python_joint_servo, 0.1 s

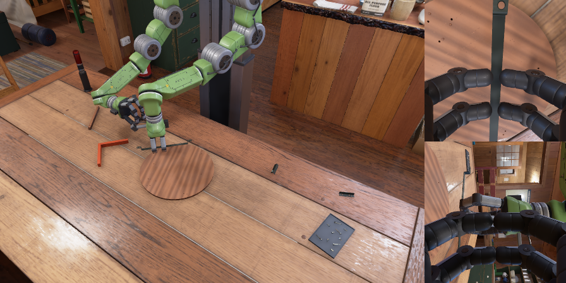R joints 15 -5 41 30 132 -130 -67, 452 -44 942, 1 100 1, 0 -1 100, 0, tips 18 -9 126, 18 6 125, -18 7 125, -18 -6 125. L joints -15 -11 71 30 35 -109 97, 501 82 866, -1 0 -100, -69 -72 1, 5, tips 18 11 130, 18 -10 130, -18 -10 130, -18 11 130. Torso joints 789. Base. Camera 1108 758 1710, -61 -42 -68, -56 83 0
right.servo_j([0.257, -0.084, 0.719, 0.530, 2.303, -2.269, -1.163])
right.gripper.move(0.000)
right.move_thumb(0.018, -0.009, 0.126)
right.move_index(0.018, 0.006, 0.125)
right.move_middle(-0.018, 0.007, 0.125)
right.move_ring(-0.018, -0.006, 0.125)
left.servo_j([-0.269, -0.200, 1.244, 0.521, 0.609, -1.903, 1.686])
left.gripper.move(0.005)
left.move_thumb(0.018, 0.011, 0.130)
left.move_index(0.018, -0.010, 0.130)
left.move_middle(-0.018, -0.010, 0.130)
left.move_ring(-0.018, 0.011, 0.130)
torso.move(0.789)
base.move(0.000, 0.000, 0.000)

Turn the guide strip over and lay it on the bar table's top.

right.servo_j([0.252, -0.078, 0.710, 0.531, 2.289, -2.256, -1.179])
right.gripper.move(0.014)
right.move_thumb(0.018, -0.015, 0.131)
right.move_index(0.018, 0.015, 0.130)
right.move_middle(-0.018, 0.015, 0.130)
right.move_ring(-0.018, -0.015, 0.130)
left.servo_j([-0.321, -0.118, 1.273, 0.425, 0.620, -1.925, 2.011])
left.gripper.move(0.000)
left.move_thumb(0.018, 0.009, 0.130)
left.move_index(0.018, -0.007, 0.128)
left.move_middle(-0.018, -0.009, 0.129)
left.move_ring(-0.018, 0.008, 0.128)
